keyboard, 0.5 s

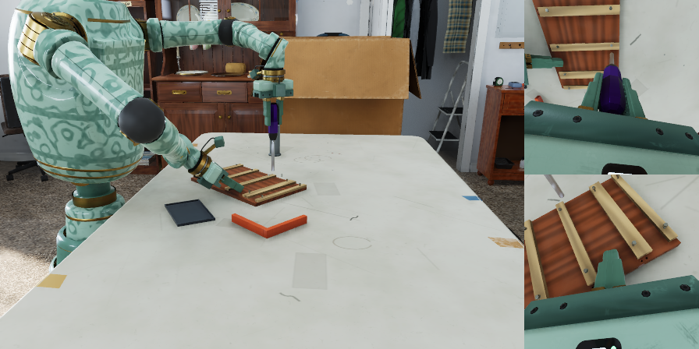R -72 434 1252, 74 60 31, 39 0 -92, 0. L 31 266 1373, -1 100 0, 89 1 46, 27. Base. Camera 458, 0 30 95, 100 1 0

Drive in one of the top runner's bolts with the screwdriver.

L> d38 r4 s44 x27
